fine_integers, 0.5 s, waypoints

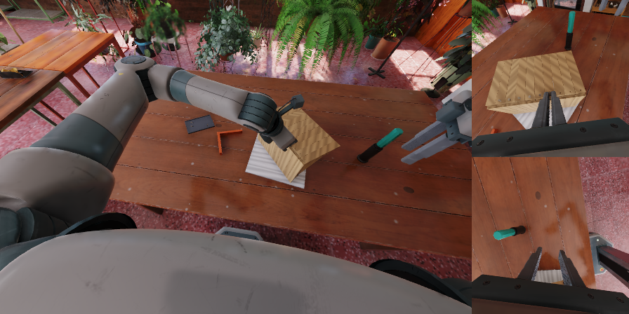R 453 -459 258, 0 0 -100, -93 36 0, 44. L 498 -130 193, 37 -51 -78, -81 -58 0, 6. Base. Camera 123 8 647, 52 8 -85, 15 -99 0
45269,-45890,25806,17736,-25921,4,4370,49821,-13002,19314,24113,-12362,8479,591,0,0,0

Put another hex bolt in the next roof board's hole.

45272,-45897,25799,17737,-25920,13,4370,49914,-13035,18936,24117,-12363,8486,0,-7,13,4
